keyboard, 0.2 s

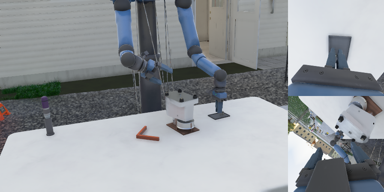R 87 389 1522, 83 50 25, -56 69 46, 94. L 426 675 1716, -3 100 -1, -27 0 96, 11. Base. Camera 1480, -2 31 95, 100 6 0

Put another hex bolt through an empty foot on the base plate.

L> a20 r31 s3 k2 q1 j7 x11
